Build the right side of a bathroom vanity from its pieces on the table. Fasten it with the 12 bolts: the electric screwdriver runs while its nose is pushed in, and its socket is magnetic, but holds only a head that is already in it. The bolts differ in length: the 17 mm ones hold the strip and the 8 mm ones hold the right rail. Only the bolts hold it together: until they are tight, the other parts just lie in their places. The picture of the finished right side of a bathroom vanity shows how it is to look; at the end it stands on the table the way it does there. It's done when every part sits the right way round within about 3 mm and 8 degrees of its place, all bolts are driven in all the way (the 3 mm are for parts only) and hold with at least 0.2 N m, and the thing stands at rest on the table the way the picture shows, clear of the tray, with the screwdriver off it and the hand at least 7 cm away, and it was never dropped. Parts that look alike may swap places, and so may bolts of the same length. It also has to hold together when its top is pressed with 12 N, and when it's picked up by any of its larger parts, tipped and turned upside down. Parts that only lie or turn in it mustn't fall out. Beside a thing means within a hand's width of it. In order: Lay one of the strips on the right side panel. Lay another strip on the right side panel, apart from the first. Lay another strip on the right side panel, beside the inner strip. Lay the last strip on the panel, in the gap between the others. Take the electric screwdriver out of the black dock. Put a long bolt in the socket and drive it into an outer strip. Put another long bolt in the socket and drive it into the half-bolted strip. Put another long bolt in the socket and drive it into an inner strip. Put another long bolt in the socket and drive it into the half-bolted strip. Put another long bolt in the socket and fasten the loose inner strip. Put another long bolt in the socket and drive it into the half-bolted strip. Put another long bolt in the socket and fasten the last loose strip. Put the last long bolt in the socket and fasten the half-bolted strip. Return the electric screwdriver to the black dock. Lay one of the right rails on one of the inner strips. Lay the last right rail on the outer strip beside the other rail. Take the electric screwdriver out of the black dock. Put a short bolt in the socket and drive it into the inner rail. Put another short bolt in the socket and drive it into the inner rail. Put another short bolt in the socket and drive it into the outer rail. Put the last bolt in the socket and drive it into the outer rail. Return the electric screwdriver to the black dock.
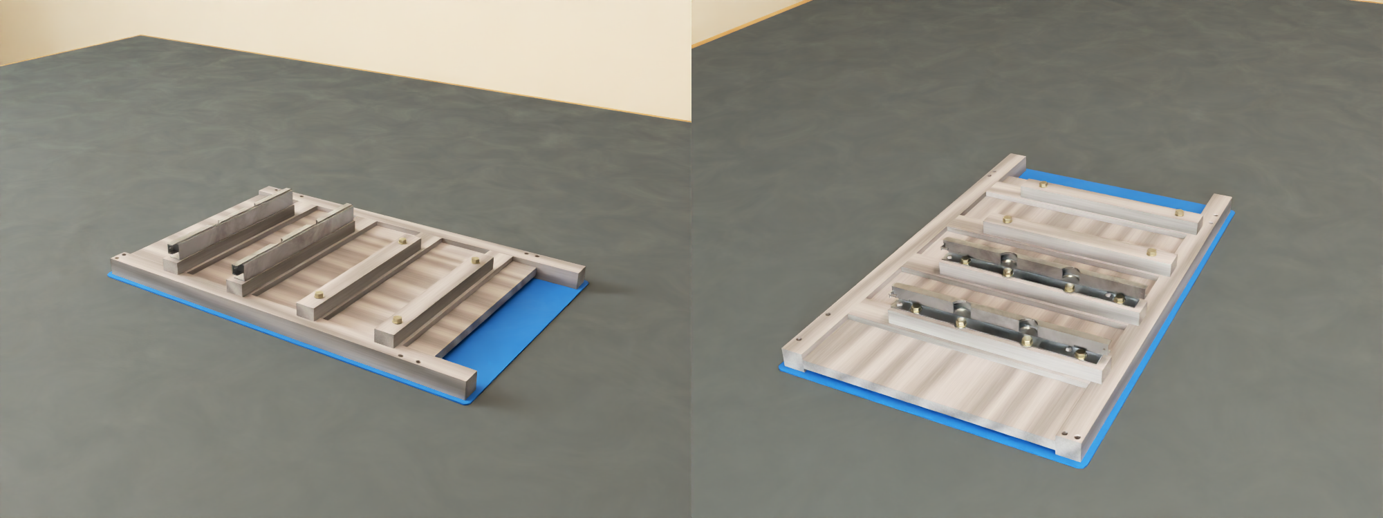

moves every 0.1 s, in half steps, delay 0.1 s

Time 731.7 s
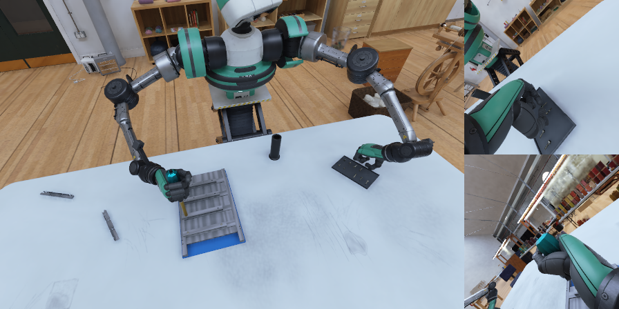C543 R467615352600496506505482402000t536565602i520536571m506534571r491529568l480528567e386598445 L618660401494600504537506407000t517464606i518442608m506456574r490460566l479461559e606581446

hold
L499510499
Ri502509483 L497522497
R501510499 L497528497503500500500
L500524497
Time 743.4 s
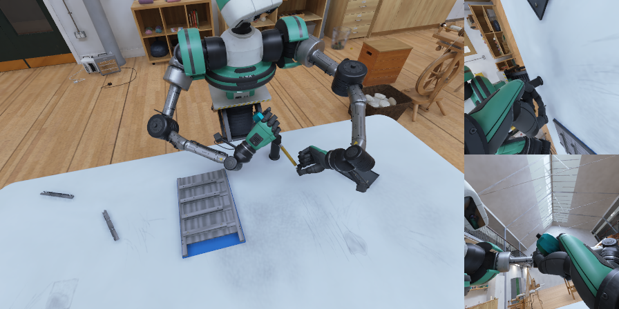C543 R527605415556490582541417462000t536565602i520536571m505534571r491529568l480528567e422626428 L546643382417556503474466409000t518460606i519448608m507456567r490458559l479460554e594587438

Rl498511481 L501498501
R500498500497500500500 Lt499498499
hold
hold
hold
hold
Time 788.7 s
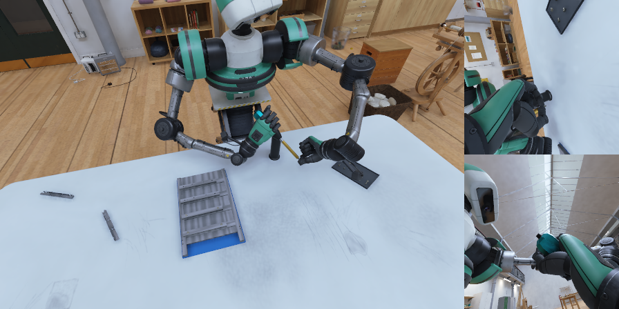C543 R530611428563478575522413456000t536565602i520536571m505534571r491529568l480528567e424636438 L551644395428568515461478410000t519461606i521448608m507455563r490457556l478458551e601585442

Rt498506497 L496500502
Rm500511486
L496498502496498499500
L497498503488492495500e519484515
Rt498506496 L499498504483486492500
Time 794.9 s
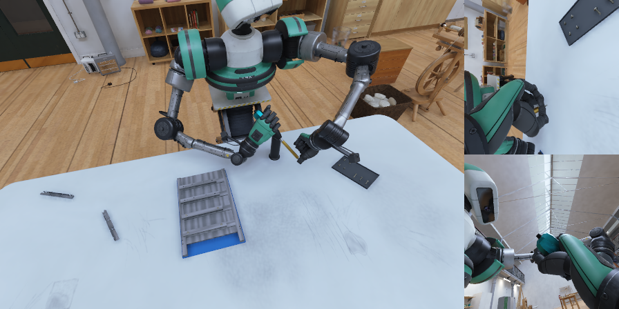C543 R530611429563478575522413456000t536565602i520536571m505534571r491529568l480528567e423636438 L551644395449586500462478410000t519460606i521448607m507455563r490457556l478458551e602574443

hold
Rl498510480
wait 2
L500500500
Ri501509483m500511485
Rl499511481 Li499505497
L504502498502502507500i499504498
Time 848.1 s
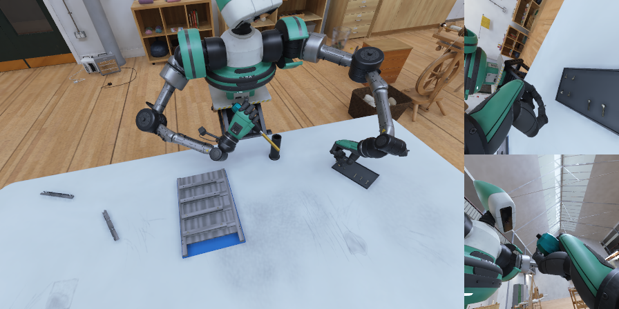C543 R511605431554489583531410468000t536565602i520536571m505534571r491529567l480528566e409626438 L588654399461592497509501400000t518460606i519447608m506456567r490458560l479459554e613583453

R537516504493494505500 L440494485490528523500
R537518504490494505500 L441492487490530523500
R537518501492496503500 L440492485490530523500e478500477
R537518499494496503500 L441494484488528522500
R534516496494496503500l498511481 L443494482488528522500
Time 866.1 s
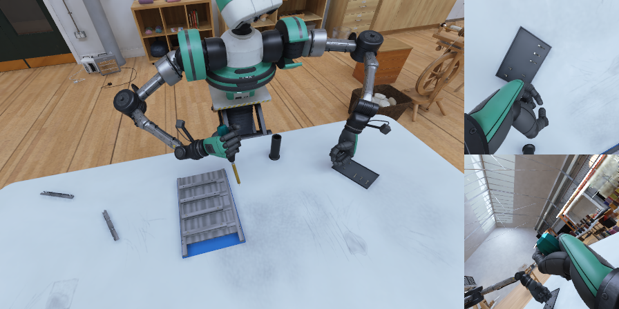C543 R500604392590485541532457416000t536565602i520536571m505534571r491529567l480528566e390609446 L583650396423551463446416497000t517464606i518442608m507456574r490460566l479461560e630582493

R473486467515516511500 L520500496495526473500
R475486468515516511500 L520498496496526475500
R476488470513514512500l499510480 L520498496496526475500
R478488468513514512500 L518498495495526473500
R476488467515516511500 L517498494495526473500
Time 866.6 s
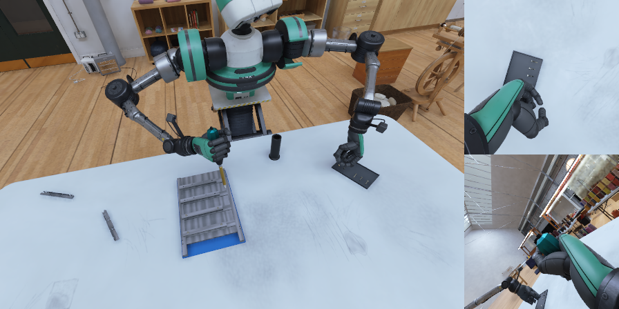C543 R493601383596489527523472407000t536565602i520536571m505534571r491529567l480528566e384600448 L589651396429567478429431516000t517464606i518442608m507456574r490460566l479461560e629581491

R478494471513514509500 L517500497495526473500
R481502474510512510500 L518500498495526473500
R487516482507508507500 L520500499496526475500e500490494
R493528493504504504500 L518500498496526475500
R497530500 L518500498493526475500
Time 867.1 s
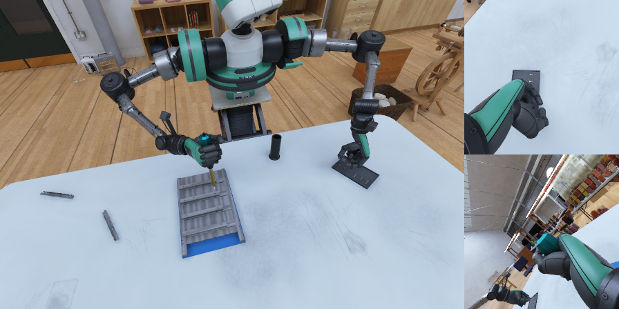C543 R489602376598493517516482403000t536565602i520536571m505534571r491529567l480528566e382593450 L594652395441580489422448534000t517464606i518442608m507456574r490460566l479461560e629580489

R499522501 L517500499495526473500
R501512501500500503500i501509483 L518500498495526473500
L517500497495526473500
L517502497493526475500
L514502497495526476500
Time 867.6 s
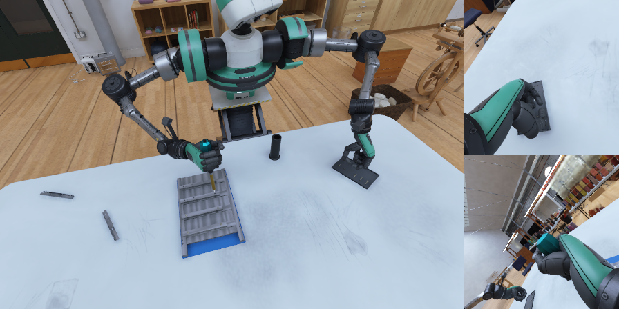C543 R489608376598493516515483403000t536565602i519536571m505534570r491529567l480528566e383596450 L600653395462593497423471557000t517464606i518442608m507456574r490460566l479461560e629580488

L515502498496526475500
L515502498495528473500
L517502499495528473500
Rl499511481 L517502499493526475500
L517502499493526475500
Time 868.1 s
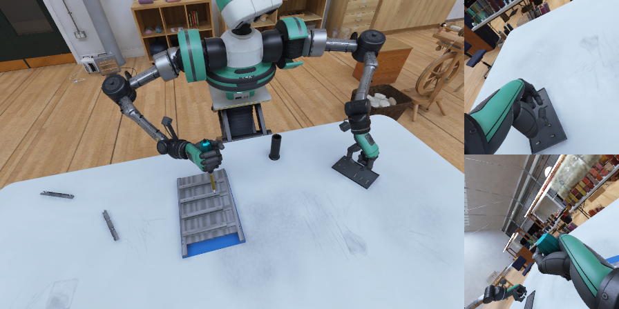C543 R489608376598493516515483403000t536565602i519536571m505534570r491529567l480528566e383596450 L605654394484599500435490576000t517464606i518442608m507456574r490460566l479461560e629580489

Ri502509484 L517504499496526475500
L516510501495524476500
L514516499495520479500
L510526501497514486500
L503532500
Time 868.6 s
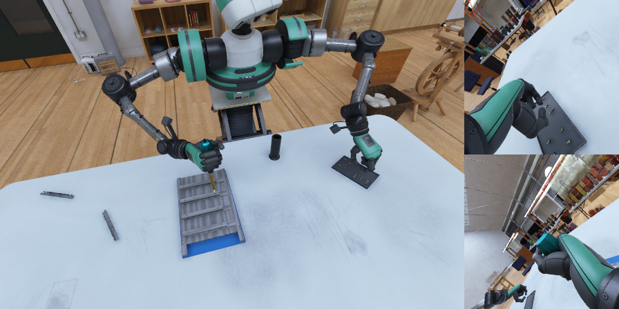C543 R489608376598494516515483403000t536565602i520536571m505534571r491529567l480528566e383596450 L610656393505600497452505588000t517464606i518442608m507456574r490460566l479461560e629581491

L499526501
L500512500
Rl498511481
hold
L500498503
hold
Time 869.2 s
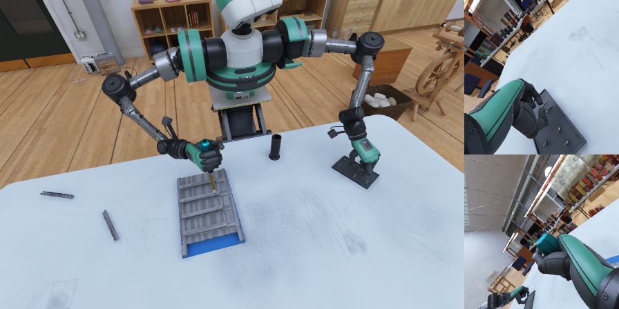C543 R489608376598494516515483403000t536565602i520536571m505534571r491529567l479528566e383596450 L610661393506600496453506588000t517464606i518442608m507456574r490460566l479461560e629582490

Rl499511481
hold
hold
hold
hold
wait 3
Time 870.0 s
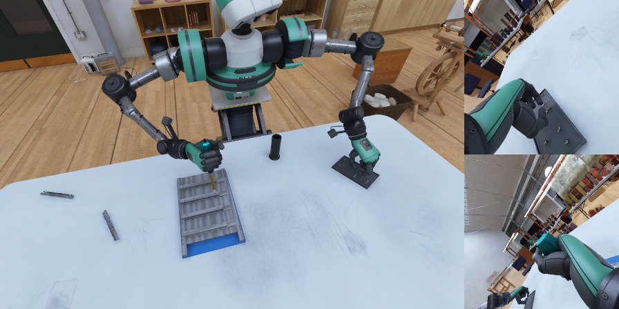C543 R489608376598493516515483403000t536565602i520536571m505534571r491529567l480528566e383596450 L610661394506600496453506588000t517464606i518442608m507456574r490460566l479461560e629582490

hold
hold
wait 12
R499500501
R497504500
R499506499
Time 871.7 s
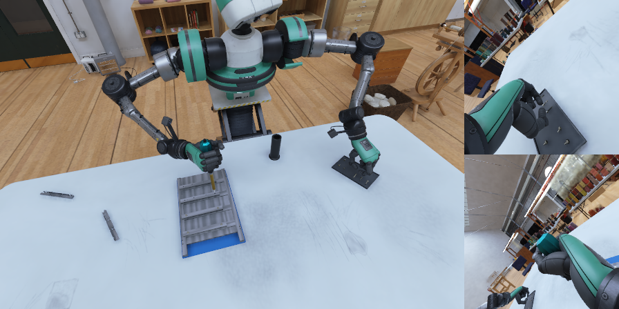C543 R489608376598493516515483403000t536565602i520536571m505534571r491529567l480528566e383596450 L610661394506600496453506588000t517464606i518442608m507456574r490460566l479461560e629582490

R501506499
R500506500
R500504500
R500506500
R501506501
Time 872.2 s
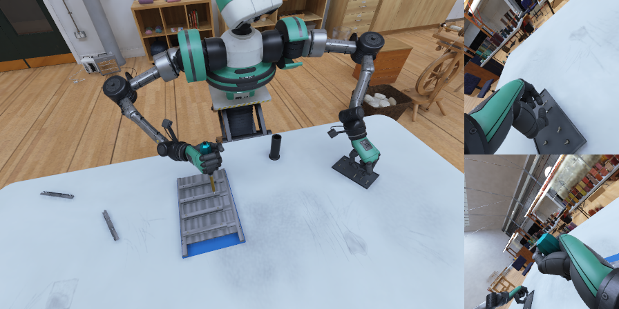C543 R488610375598493516515483403000t536565602i520536571m505534571r491529567l480528566e383597450 L610661394506600496453506588000t517464606i518442608m507456574r490460566l479461560e629582490

R500510503
R500498500
hold
hold
hold
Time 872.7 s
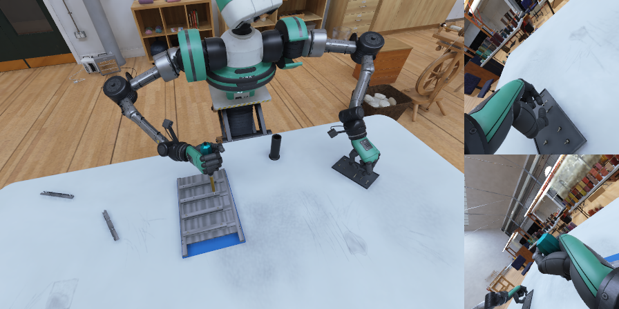C543 R489610375598494516515483403000t536565602i520536571m505534571r491529567l480528566e383597449 L610661394506600496453506588000t517464606i518442608m507456574r490460566l479461560e629582490

hold
hold
hold
hold
hold
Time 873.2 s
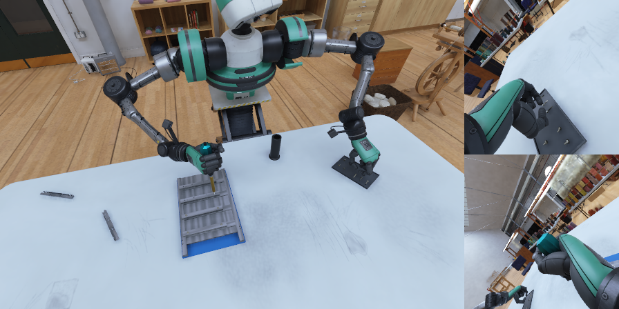C543 R489610375598494516515483403000t536565602i520536571m505534571r491529567l480528566e383597449 L610661394506600496453506588000t517464606i518442608m507456574r490460566l479461560e629582490

hold
hold
hold
hold
hold
hold
Rl499511482
Rt497505497
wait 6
Rt498506497l498511481
hold
hold
hold
hold
R500496503
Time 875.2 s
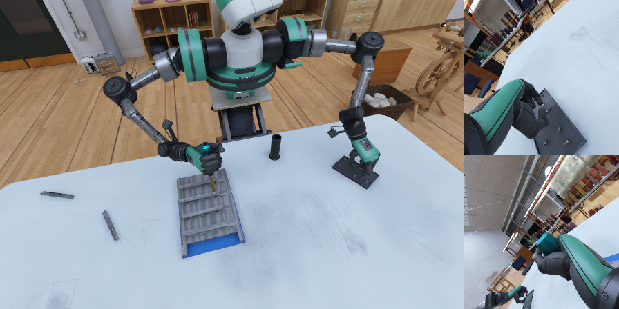C543 R489610375598494516515483403000t536565602i520536571m505534571r491529567l479528566e383597449 L610661394506600496453506588000t517464606i518442608m507456574r490460566l479461560e629582490

R500494503
Rl499511481
R500494503
R500496503
hold
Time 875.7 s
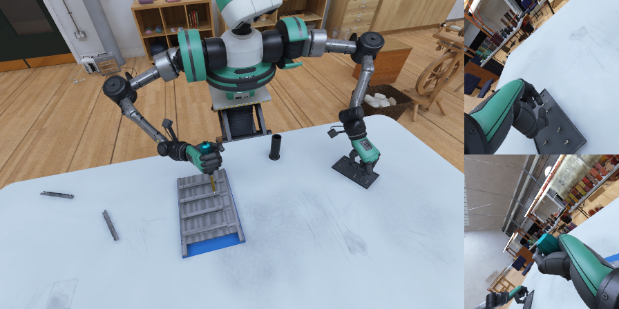C543 R488609375598494516515483403000t536565602i520536571m505534571r491529567l480528566e383597450 L610661394506600496453506588000t517464606i518442608m507456574r490460566l479461560e629582490

R501500501
R500502500
R500504500t498506496
R499506501
R500508503
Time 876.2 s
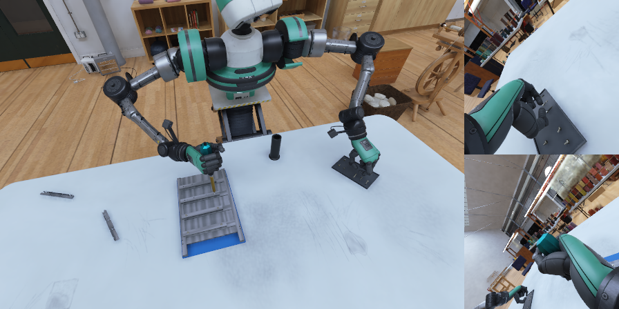C543 R489610375598493516515483403000t536565602i520536571m505534571r491529567l480528566e383597450 L610661394506600496453506588000t517464606i518442608m507456574r490460566l479461560e629582490

R500510500
R500510500t498506496
R500510500
R501508501r498511484
R500496500
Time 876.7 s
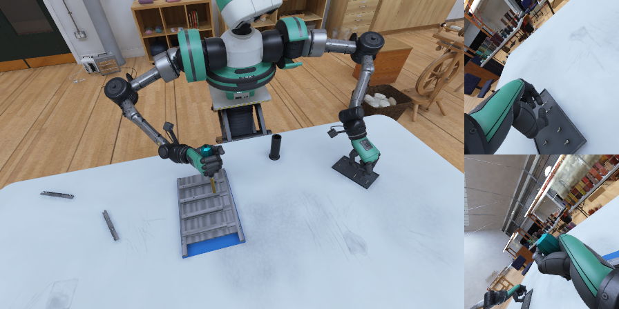C543 R489613376598494516515483403000t536565602i520536571m505534571r491529567l480528566e383599450 L610661394506600496453506588000t517464606i518442608m507456574r490460566l479461560e629582490

hold
hold
hold
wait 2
Rr499511485
hold
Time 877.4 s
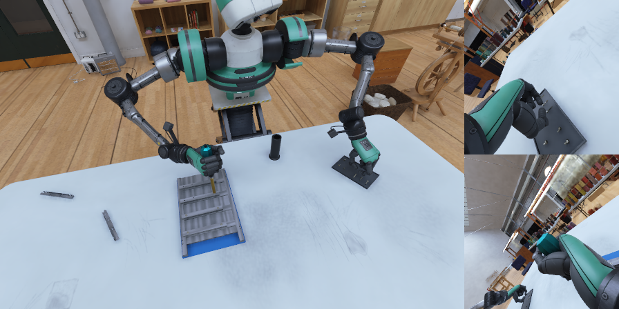C543 R489613375598494516515483403000t536565601i520536571m505534571r491529567l480528566e383599450 L610661394506600496453506588000t517464606i518442608m507456574r490460566l479461560e629582490

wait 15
Rt497506497
hold
hold
hold
hold
R500500503
R500506503
R500510500
R500514500t498507496
R500512500
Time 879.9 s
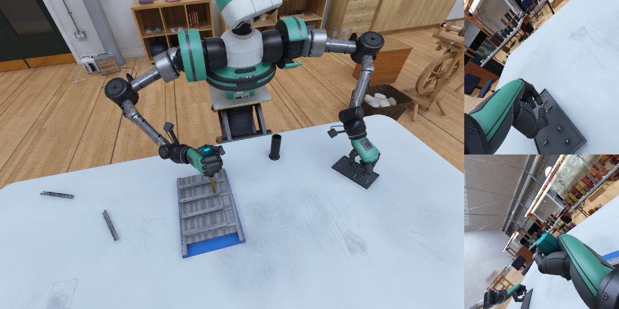C543 R489613376598494517515483403000t536565602i520536571m505534571r491529567l480528566e384599450 L610661394506600496453506588000t517464606i518442608m507456574r490460566l479461560e629582490

R501510499
R501508499m500511486
R501508499
R500510500l498510481
R500510500
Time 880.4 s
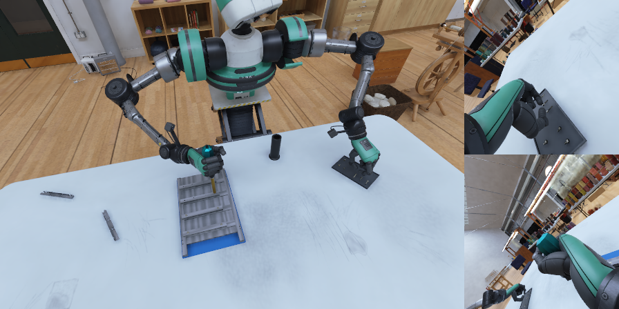C543 R489614376598495516515483403000t536565602i520536571m506534570r491529567l480528566e384599449 L610661394506600496453506588000t517464606i518442608m507456574r490460566l479461560e629582490

hold
hold
hold
Rl499511481
R499510499
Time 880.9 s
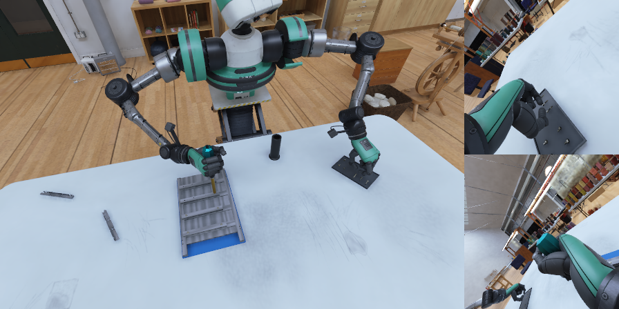C543 R489614376599495517515483403000t536565602i520536571m506534570r491529567l479528566e384599449 L610661394506600496453506588000t517464606i518442608m507456574r490460566l479461560e629582490

Rt498506496
hold
R500510500
hold
R499510499
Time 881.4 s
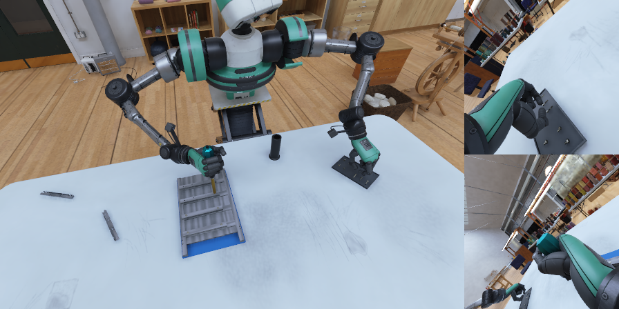C543 R489614376599495516515483403000t536565602i520536571m506534570r491529567l480528566e384600449 L610661394506600496453506588000t517464606i518442608m507456574r490460566l479461560e629582490

R499510499
R499512499
hold
hold
hold
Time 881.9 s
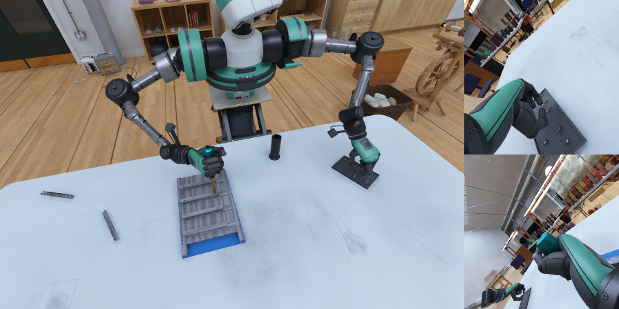C543 R489615376599495517516483403000t536565602i520536571m506534570r491529567l480528566e384600449 L610661394506600496453506588000t517464606i518442608m507456574r490460566l479461560e629582490

hold
R499512499
hold
hold
hold
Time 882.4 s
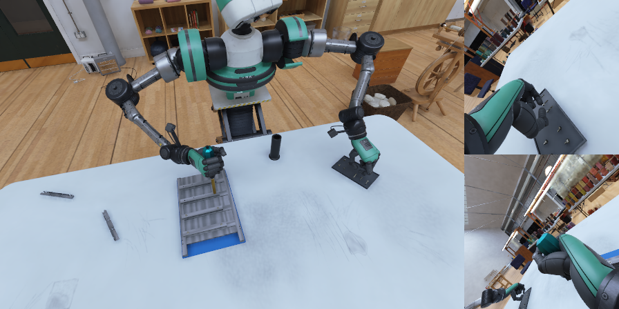C543 R489615376599495517516483403000t536565602i520536571m506534570r491529567l480528566e384600449 L610661394506600496453506588000t517464606i518442608m507456574r490460566l479461560e629582490

hold
hold
hold
Rm499511486
R499512499t497505497
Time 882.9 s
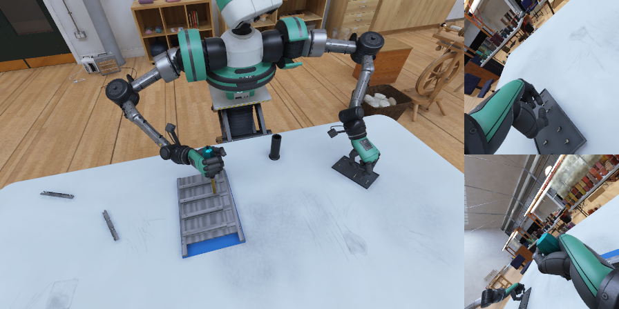C543 R489615376599495517516483403000t536565602i520536571m506534570r491529567l480528566e384600449 L610661394506600496453506588000t517464606i518442608m507456574r490460566l479461560e629582490

hold
hold
hold
hold
hold
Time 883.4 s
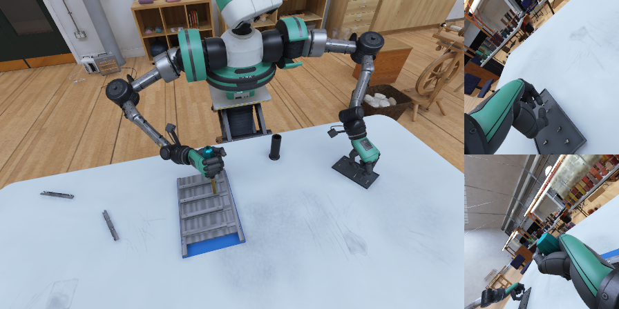C543 R489615376599495517516483403000t536565602i520536571m505534570r491529567l480528566e384600449 L610661394506600496453506588000t517464606i518442608m507456574r490460566l479461560e629582490

Ri501509483m500511486
hold
R499512499 L500502500
Rl498510481 L500512500
L500522497
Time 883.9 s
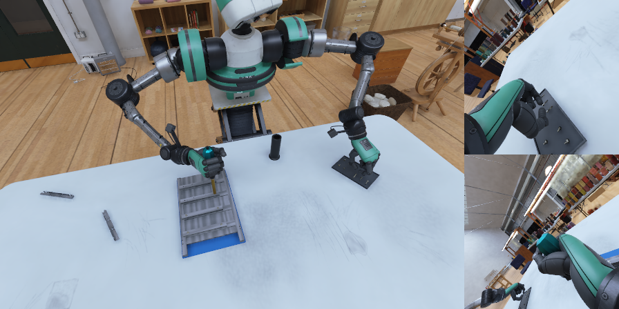C543 R489615376599495517516483403000t536565602i520536571m505534570r491529567l480528566e384600449 L610661394506600496453506588000t517464606i518442608m507456574r490460566l479461560e629582490

L498526496499500499500
L497522497
L499518499
L500514500
L500508500
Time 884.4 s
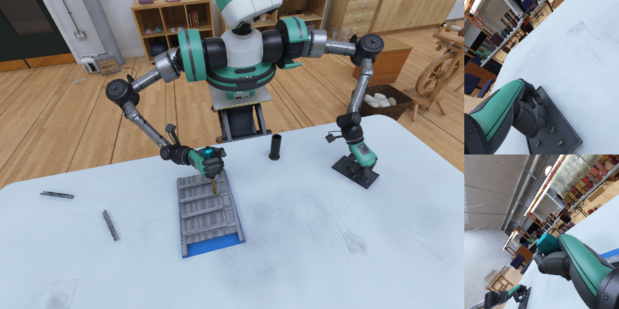C543 R489616376599495517516483403000t536565602i520536571m505534570r491529567l479528566e384600449 L610667393506600495453507588000t517464606i518442608m507456574r490460566l479461560e629584488

Rl499511481 L499504499
R499512499
Ri502509484
Rt498505497
hold
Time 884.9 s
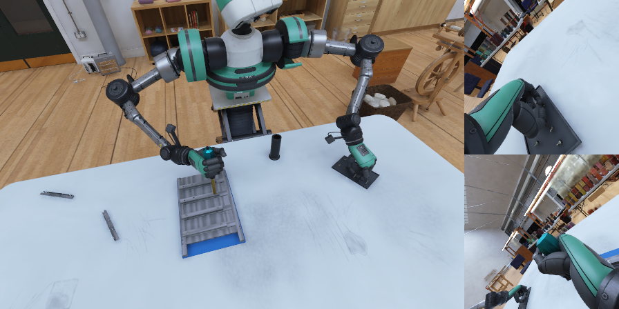C543 R489616376598495517516483403000t536565602i520536570m505534570r491529567l480528566e384600449 L610667393506600495453507588000t517464606i518442608m507456574r490460566l479461560e629584488

hold
hold
hold
hold
Rt498506497
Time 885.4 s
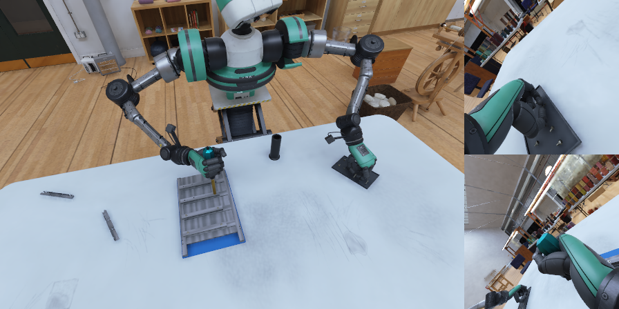C543 R490616376598496517516483403000t536565602i520536571m506534570r491529567l480528566e384600449 L610667393506600495453507588000t517464606i518442608m507456574r490460566l479461560e629584488

L501504499
hold
L500504500
Rr498511485 L499504499
L499506499t500498500i500504500
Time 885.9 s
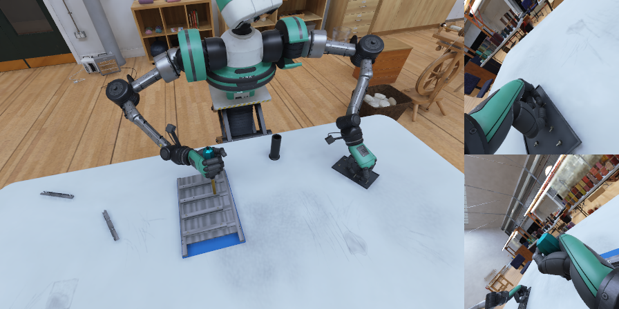C543 R490616376598496517516483403000t536565602i520536571m506534570r491529567l480528566e384600449 L610668393506600495453507588000t517464606i518442608m507456574r490460566l479461560e629585488

Lt500496500i501506500
hold
Rt498506496 Lt500497500i500504500
Lt500501500i500501500
Lt501499499i501502499r500500499l500500499
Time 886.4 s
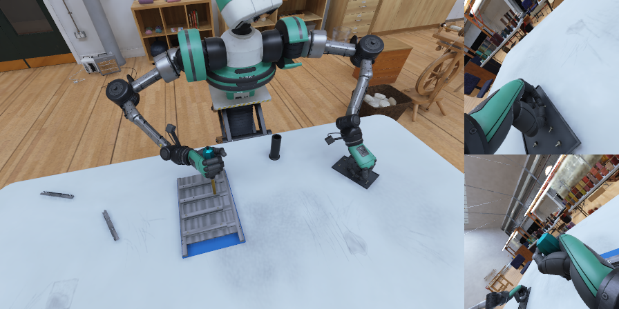C543 R489616376598495517516483403000t536565602i520536571m506534570r491529567l480528566e384600449 L610668393506600495453507588000t517461607i519447608m507456574r490460566l479461560e629585487

Lt501497498i501504498m500500497r500500497l500500497
L500506500l501500497
Lm500500497r500500497
Lm500500497r500500497l501499497
Lm500500497
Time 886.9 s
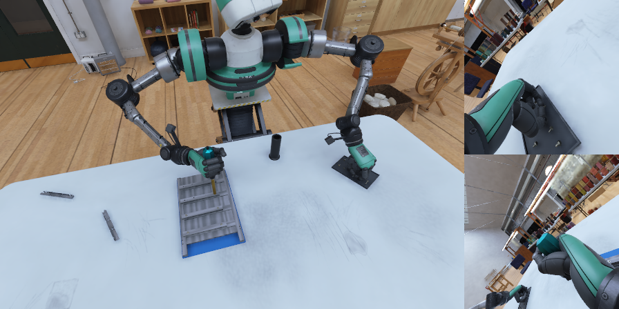C543 R489616376598495517516483403000t536565602i520536571m506534570r491529567l480528566e384600449 L610668393506600495453507588000t517461606i520448608m507456571r490460563l479461557e629585487

Lm500500497r500500497
Lm500500497r500500497l500500498
Lm500500497e499534518
Lm500500497r499499498l500499498
Ri501509484 Lm500499498l500499499
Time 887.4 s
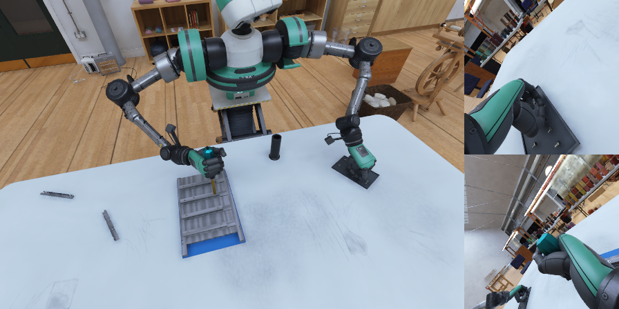C543 R489616376598495517516483403000t536565602i520536571m506534570r491529567l480528566e384600449 L609668393506600495453507588000t518461606i520448607m507456566r491460559l479460553e629587488

Rr499511485 L501504501
Lr500499499
hold
R499512499 Lr500499499
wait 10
Rr498511485
hold
hold
hold
hold
hold
hold
hold
hold
Ri502509484
